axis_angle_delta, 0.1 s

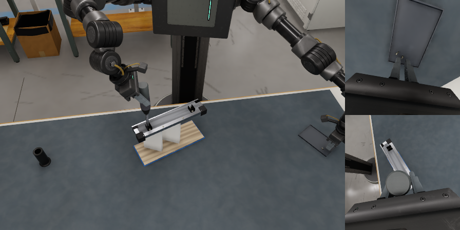R 614 -128 351, -12 51 -85, 97 26 2, 37. L 524 658 30, 0 0 -100, -71 70 0, 12. Base. Camera 1267 30 1099, -62 -6 -78, -10 99 1

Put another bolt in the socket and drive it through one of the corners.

right position: 0.0 0.1 -0.3; rotation: 0.56 -0.76 0.35 0.1; gripper: 2.7
left position: -0.1 -0.1 -0.4; rotation: -0.11 -0.14 -0.98 0.6
base: 0.0 0.0 0.0
